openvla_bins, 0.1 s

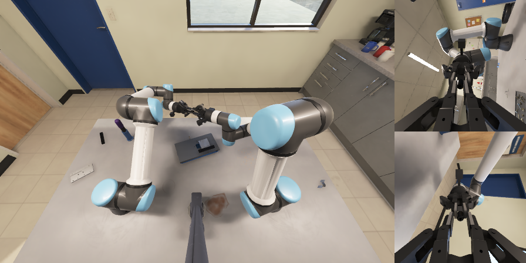R -11 -128 853, -75 -28 60, -24 -73 -64, 26. L -50 -142 884, 73 27 -63, 26 74 62, 12. Camera 1616, 0 -60 -80

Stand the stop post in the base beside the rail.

128 128 128 128 128 128 24 128 128 128 128 128 128 24
